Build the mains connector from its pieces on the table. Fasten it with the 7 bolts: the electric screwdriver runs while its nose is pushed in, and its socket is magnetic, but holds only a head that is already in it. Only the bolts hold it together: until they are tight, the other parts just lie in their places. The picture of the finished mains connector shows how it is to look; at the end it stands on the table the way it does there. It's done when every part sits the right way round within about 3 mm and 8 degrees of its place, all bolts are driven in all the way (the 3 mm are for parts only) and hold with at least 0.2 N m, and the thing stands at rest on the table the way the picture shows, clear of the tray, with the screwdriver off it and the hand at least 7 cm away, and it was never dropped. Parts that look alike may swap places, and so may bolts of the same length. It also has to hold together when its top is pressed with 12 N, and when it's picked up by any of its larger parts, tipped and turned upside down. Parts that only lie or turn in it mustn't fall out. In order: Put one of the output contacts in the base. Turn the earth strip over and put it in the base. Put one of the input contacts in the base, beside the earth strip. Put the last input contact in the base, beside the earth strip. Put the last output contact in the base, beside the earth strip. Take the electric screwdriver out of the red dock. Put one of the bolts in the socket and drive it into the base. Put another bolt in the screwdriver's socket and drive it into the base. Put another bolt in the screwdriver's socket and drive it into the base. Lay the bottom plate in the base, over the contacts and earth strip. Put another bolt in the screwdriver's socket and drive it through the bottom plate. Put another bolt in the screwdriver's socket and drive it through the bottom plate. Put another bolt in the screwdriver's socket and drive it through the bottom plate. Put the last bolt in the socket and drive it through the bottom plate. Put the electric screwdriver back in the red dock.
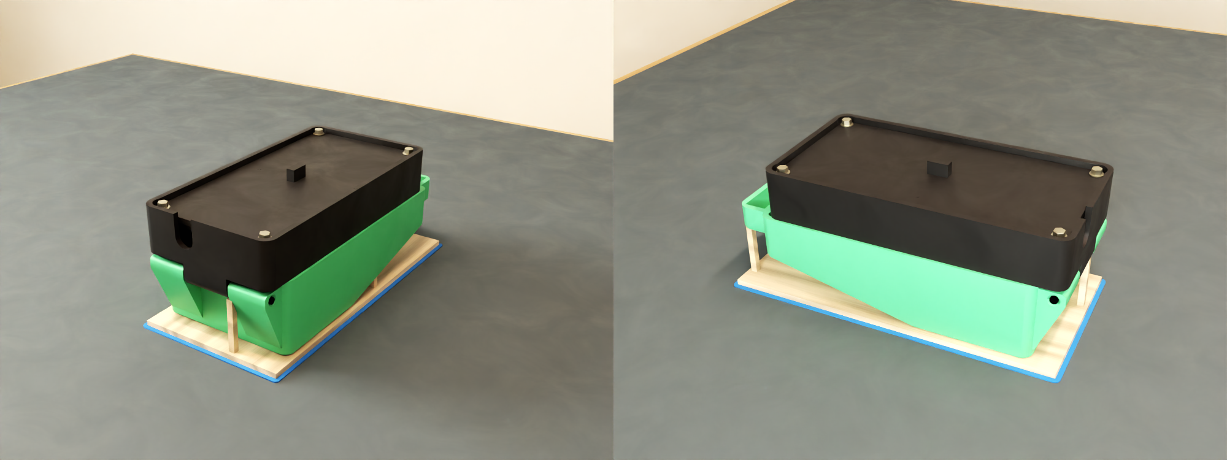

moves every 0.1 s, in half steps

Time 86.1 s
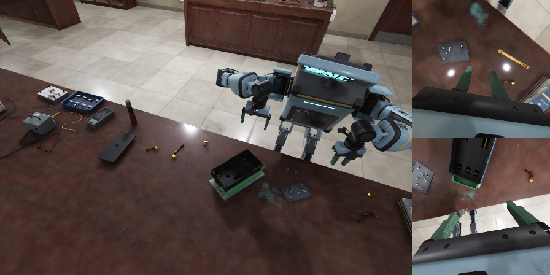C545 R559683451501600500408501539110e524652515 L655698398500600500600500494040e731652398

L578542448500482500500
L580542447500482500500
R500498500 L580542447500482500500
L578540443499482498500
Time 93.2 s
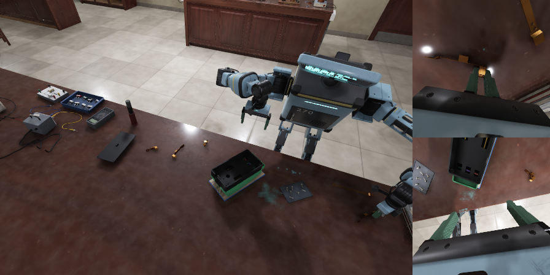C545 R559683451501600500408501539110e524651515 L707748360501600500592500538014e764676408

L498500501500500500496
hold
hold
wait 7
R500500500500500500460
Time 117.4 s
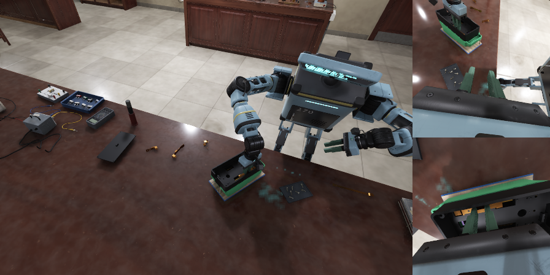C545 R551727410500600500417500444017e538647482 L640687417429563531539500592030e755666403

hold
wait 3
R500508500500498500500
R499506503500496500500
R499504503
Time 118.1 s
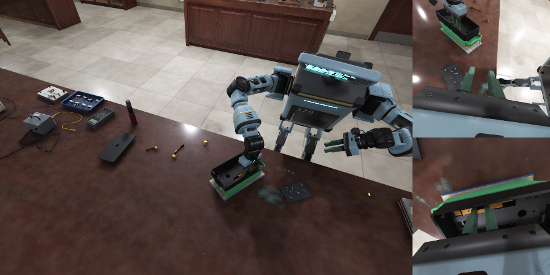C545 R551728410500600500418500443017e538648482 L640687417429563531539500592030e755666403

R501504502500502500500
R502502499500506500500
R502502499500502500500
R502500499500498500500
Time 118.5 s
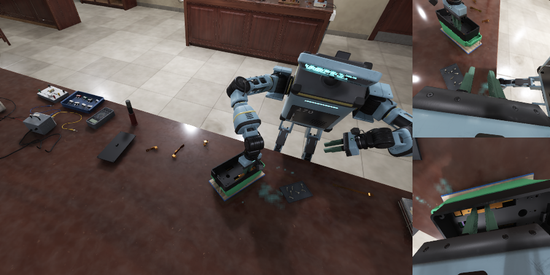C545 R551728410500600500417500444017e538648482 L640687417429563531539500592030e755666403

R501500502500496500500
R501500502500496500500
R500500500500500500500
R502498499500504500500
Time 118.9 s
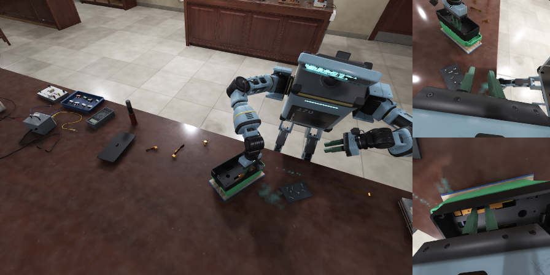C545 R551728410499600500418499443017e538648482 L640687417429563531539500592030e755666403

hold
R500500500500498500500
R498500501499496498500
R498500501499496498500
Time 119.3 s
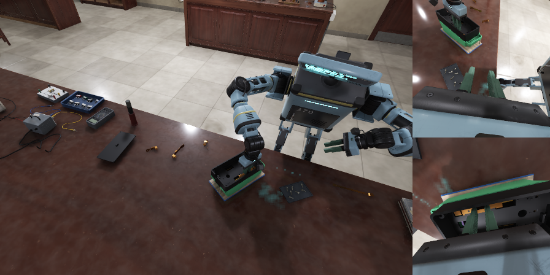C545 R551728410500600500418500443017e538648482 L640687417429563531539500592030e755666403

R499500498500500500500
R501500497501504502500
hold
R500500500500500500500
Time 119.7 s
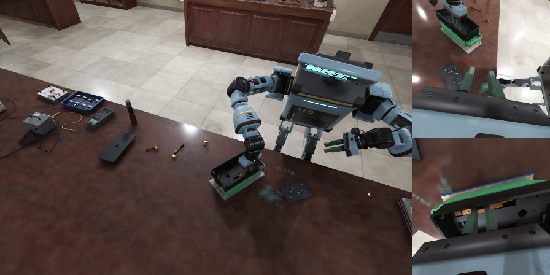C545 R551728410499600500417499444017e538648482 L640687417429563531539500592030e755666403

R500500500499496498500
R500500500499494498500
R500502500500498500500
R502504499500502500500
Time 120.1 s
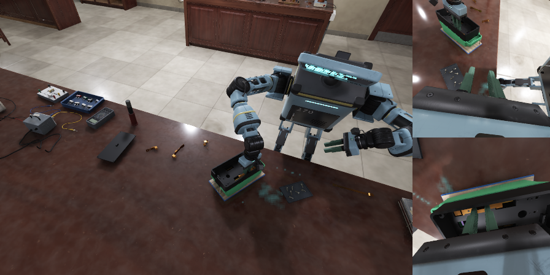C545 R551728410500600500418500443017e538648482 L640687417429563531539500592030e755666403

R501506497
R499506498
hold
hold
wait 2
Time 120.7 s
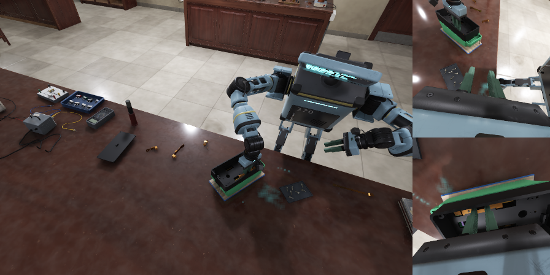C545 R551728410500600500418500443017e538648482 L640687417429563531539500592030e755666403

R499506498500500500515
R499506498500502500509
R500500500
R500496500500500500500
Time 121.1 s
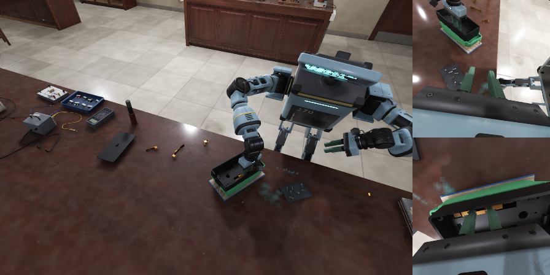C545 R551729410500600500417500444026e538648482 L640687417429563531539499592030e755666403

hold
R500500500
hold
hold
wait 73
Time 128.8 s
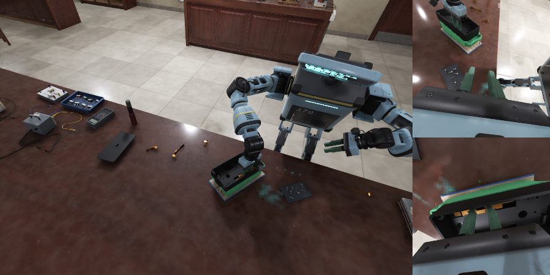C545 R551729410500600500417500444026e538648482 L640687417429563531539500592030e755666403

L500500500500500500510
R500496500 L511506495499500498500
R500490500 L527516491497500493500
R501476502 L548528484494500485500
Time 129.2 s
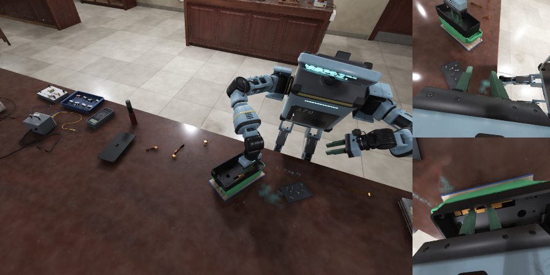C545 R551727410500600500417500444026e538648482 L644689415431566530539500592040e757666404

R501460502 L569538478493498479500
R499440503 L583546471492498475500
R500428500 L592550470490500472500
R499438498 L590548471490498472500
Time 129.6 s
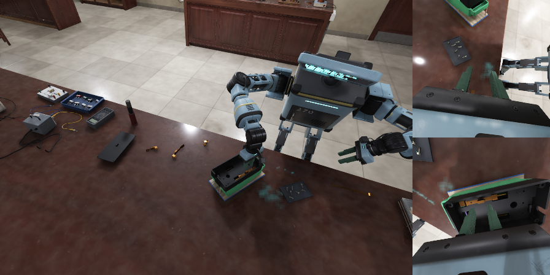C545 R551714410500600500417499444026e538643484 L662699409445580524538499592040e766667409

R500458500e509476505 L585546471490498472500
R500478500 L587546470488498472500e538496528
L593548469488498472500
L593546468488498472500
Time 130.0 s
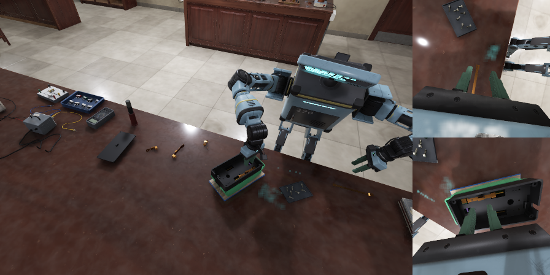C545 R551709410500600500418500443026e539640485 L682709402461591516536499593040e775666415

L588548467490498472500
L590548467490498472500
L595548467490498472500
L593546469488498472500
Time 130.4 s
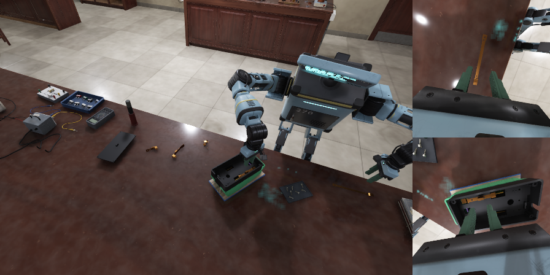C545 R551710410500600500417500444026e539640485 L702720395481598508534499594040e781668422

L587542470488498472500e521498524
L578546474490498476500
L570552475491498478500
L548558484496500484500
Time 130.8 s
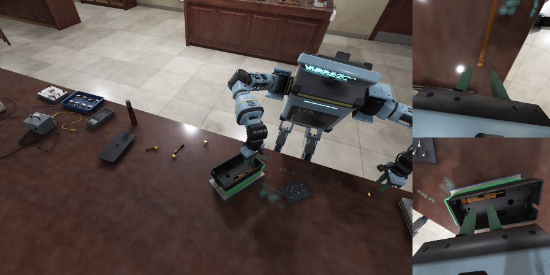C545 R551710410500600500417500444026e539639485 L718730389498600501533500594040e786669427

L521556493497500493500
L506546500
L500534500
L500518500
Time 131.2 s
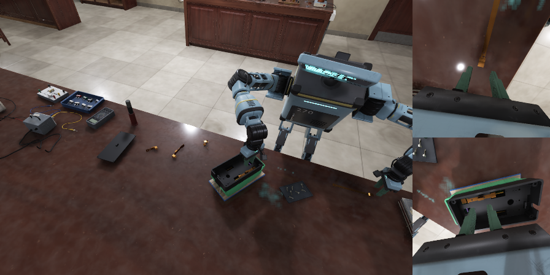C545 R551710410500600500417500444026e539639485 L719740389500600500533500594040e786671427

L500506500
hold
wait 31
L500500500500500500496
L498506501
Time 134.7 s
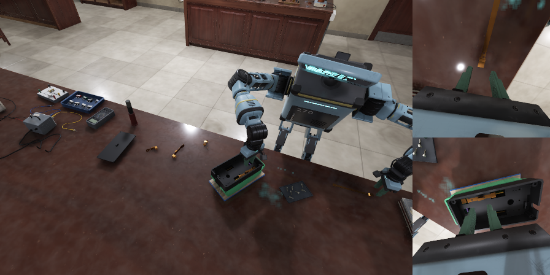C545 R551710410500600500417500444026e539639485 L720740389499600500533500594040e786671427

L496514502499500498496
L496522500
L496530500
L496532502
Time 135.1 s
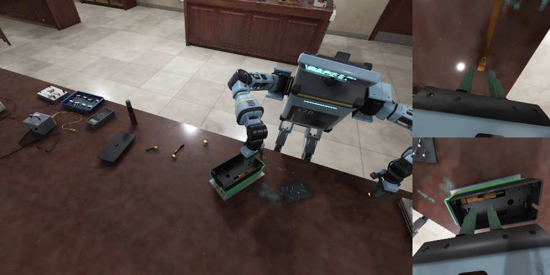C545 R551710410500600500417500444026e539639485 L719743389500600500533500594032e784673425

L498528501
L500520500
L500514500500500500503
L500508500
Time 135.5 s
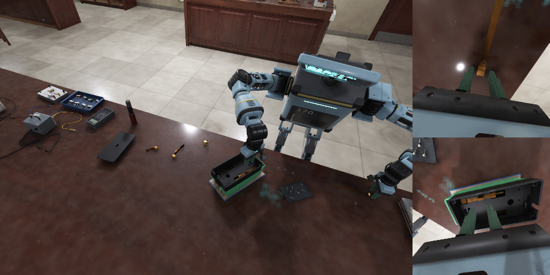C545 R551710410500600500417500444026e539639485 L718749389500600500533500594033e784674424

L500504500500500500496
hold
hold
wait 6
L500500500500500500496
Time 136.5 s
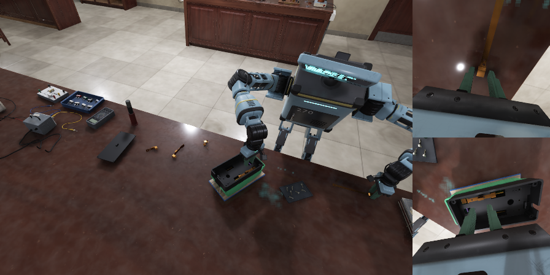C545 R551710410500600500417500444026e539639485 L718750389500600500533500594030e784674424

hold
L500500500500500500496
L500500500500500500496
L500500500500500500496
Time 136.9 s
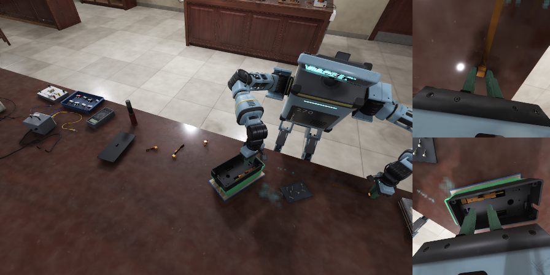C545 R551710410500600500417500444026e539639485 L718750389500600500533500594022e784674424

L500500500500500500496
L500500500500500500496
L500500500500500500496
L500500500500500500496
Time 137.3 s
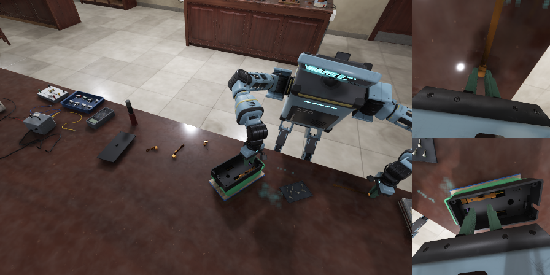C545 R551710410500600500417500444026e539639485 L718750389500600500533500594016e784674424

hold
L500500500500500500496
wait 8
R500500500500500500505
R503498501498496496500 L500494500
R509498501497490493500 L502486499
R515496500492482486497 L502470499
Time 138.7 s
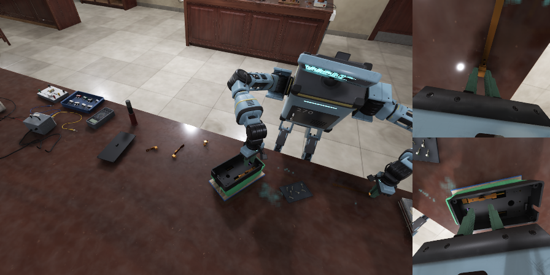C545 R551709410502600499419501441031e538640486 L719748389500600500533500594016e784674425

R523494499488472477500 L500454500
R528492499484466472500 L494438502501498502500
R530490498482466473500 L486428504504492505500
R530488498480466474500 L470432511508482514500
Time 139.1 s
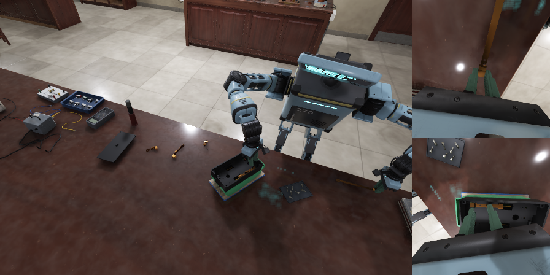C545 R557708410522597490436507423028e534644491 L717735390498600501531500595016e785671426

R532488498476466473500 L451446518513470521500e498484496
R532488498473466472500 L436456523518462527500
R530486498471466473500 L427460526522456532500
R528488499472468475500 L425462527527454532500
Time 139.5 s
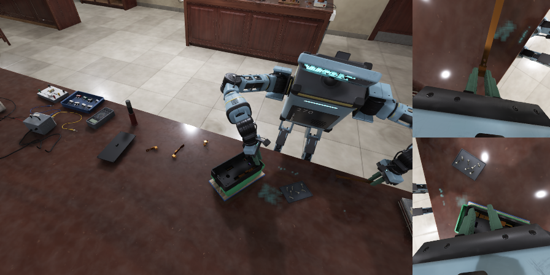C545 R564705409544588480459500409028e529651496 L704725394478597510504491599016e784669425

R528486499471470477500 L425462527529456529500
R528486499469472478500 L424462525531458528500
R528486499467474477500 L422460526534458529500
R530486498463474479500 L422456526538460528500e491498489
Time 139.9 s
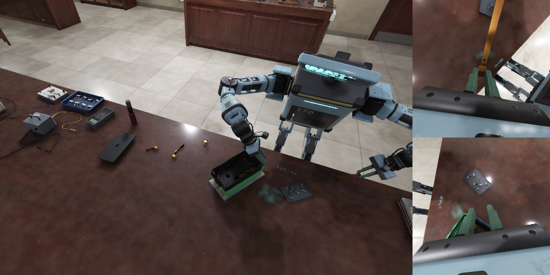C545 R570702409562573473478483404028e526658500 L688716400453586520477466591016e782669423

R530484498461474479500 L424456525539462525500
R528482499460476478500 L426454525542464523500
R526482500458478478500 L425454529545466525500
R527484502457480479500 L425456529547468524500
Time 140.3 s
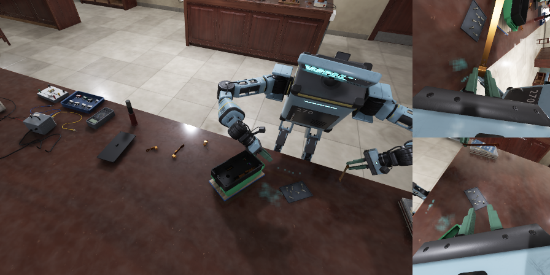C545 R576698409578553466491457410028e525667504 L671706406433568529463435566016e779670420

R527482502455482480500 L430458525548472521500
R527484502455486482500 L431456520550476520500e478506479
R526484500458488483500 L429454521552476521500
R526484500458490483500 L429452523554478521500
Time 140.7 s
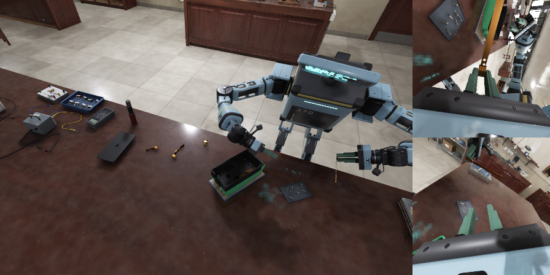C545 R582694409588530462493431428028e525676506 L655697412418544536465411529016e774672415

R526484500456492484500 L432454524553484519500
R531488496463494485500 L431454522555488518500
R537494491474496489500 L428452524558488519500
R544500486484498494500e509514481 L431454522555492518500
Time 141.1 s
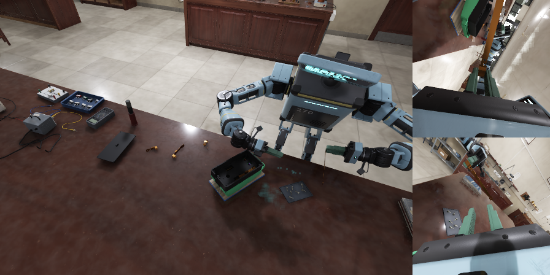C545 R589692408591510461488415449028e526685506 L640686417409516539476404485016e766678409

R547502483 L438456522553496517500
R551502481 L450464516545498514500
R552504480 L464476513532498510500
R544504481 L479484507518500507500
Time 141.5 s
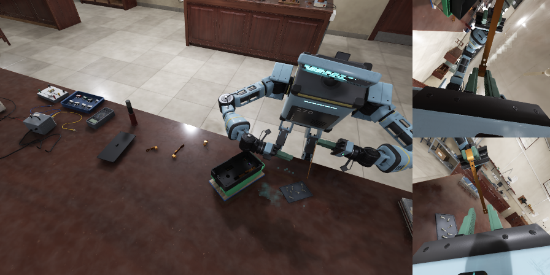C545 R599692404592508461487414451028e528686500 L629679421408494539486413453016e756687406

R531504487
R517502493
hold
hold
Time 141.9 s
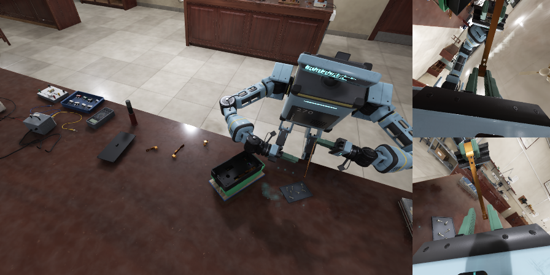C545 R604693402592508461487414451028e530687497 L628678421408491539487414451016e755689406

R500500500
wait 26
R500500500500500500496
R506498500
R515498500
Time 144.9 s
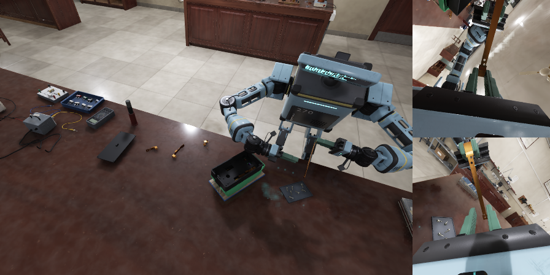C545 R604693402592508461487414451024e530686497 L628678421408492539487414451016e755689406

R529498501
R539496501
R543496499
R542496497502498499500
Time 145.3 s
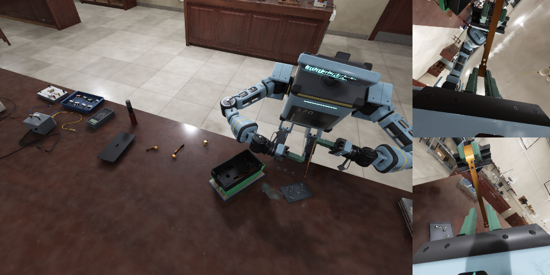C545 R612692402592508461487414451024e531687494 L628678421408492539487414451016e755689406

R534498494
R524498494500500500500
R513500495
R508500494
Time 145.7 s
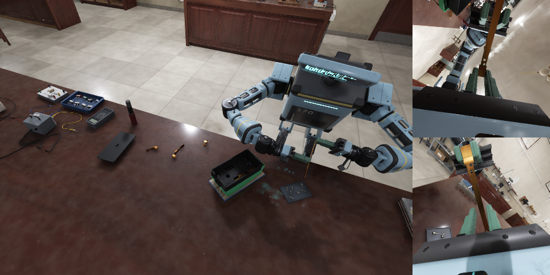C545 R618692400592508461487414451024e533687491 L628678421408492539487414451016e755689406

hold
hold
hold
hold
R500500500500500500496
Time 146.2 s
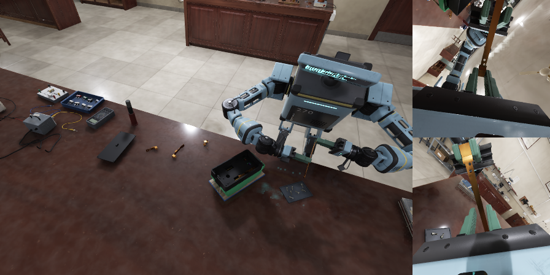C545 R618692400592508461487414451024e533687490 L628678421408492539487414451016e755689406

hold
R500500500500500500496
hold
R501500502500500500496
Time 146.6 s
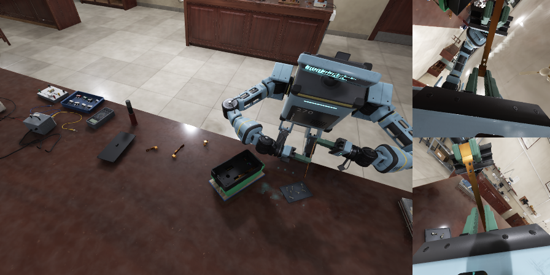C545 R618692400592508461487414451012e533687490 L628678421408492539487414451016e755689406

hold
R500500500500500500497
hold
hold
hold
R500500500500500500497
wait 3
L500500500500500500514
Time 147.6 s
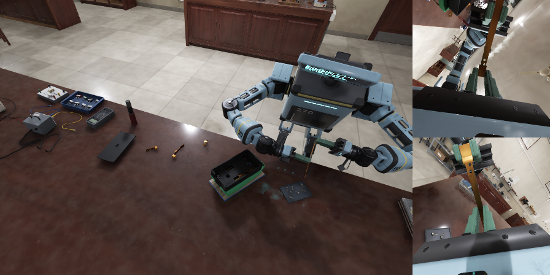C545 R618692400592508461487414451010e533687490 L628678421408492539487414451016e755688406

hold
hold
hold
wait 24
R496500502 L504500498
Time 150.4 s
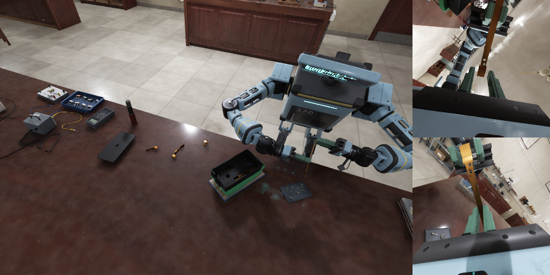C545 R618692400592508461487414451010e533687490 L628678421408492539487414451030e755688406

R489498505 L508502499
R473498507502500504500 L519502494
R454500510505500511500 L530502488
R433504511510500524500 L541504483
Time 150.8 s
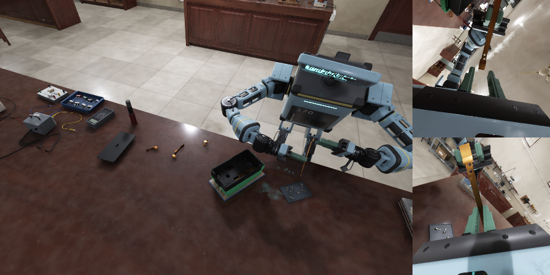C545 R612691402591512461490414449010e531684493 L632678420408492539487414451030e758688407

R416510511518500538500 L547506483
R401514511524500551500 L543504484
R394516512526500556500 L531504487
R390516511525500559500 L518502490
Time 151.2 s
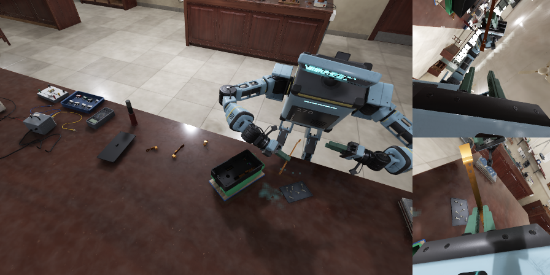C545 R592694404581548466518425436010e527667497 L641679416408492539487414451030e766688412

R388518508525502559500e507428495 L507500497
R390524507525502555500 L502500499
R398534510524500551500
R401548511522500552500
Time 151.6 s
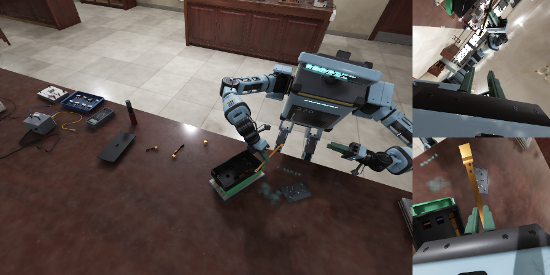C545 R571698407558578476540447425010e529655496 L642679416408492539487414451030e767687413

R400550509522500552500
R398552510522502553500
R398552510522502553500e520478470
R408548508519500546500
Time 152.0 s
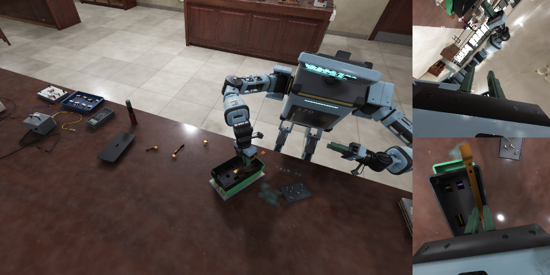C545 R546710410519598492555483418010e532651491 L642679416408492539487414451030e767687413

R429548506515500537500
R457552505510500524500
R483552501503500512500
R497544499
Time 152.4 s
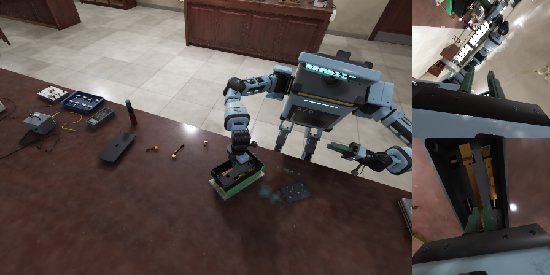C545 R535719411501600500556499417010e534652487 L642679416408492539487414451030e767687413

R502532499
R502520499
hold
hold
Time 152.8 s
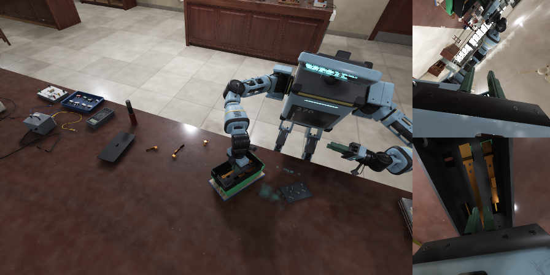C545 R536726411500600500556500417010e534655486 L642679416408492539487414451030e767687413

hold
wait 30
R501504502
R501510502503500501500
R501512502
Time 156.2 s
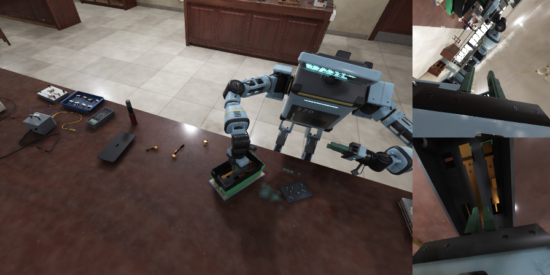C545 R536726411500600500556500417010e534655486 L642679416408492539487414451030e767687413

R500512500
R500512500
R502512499
R502510499
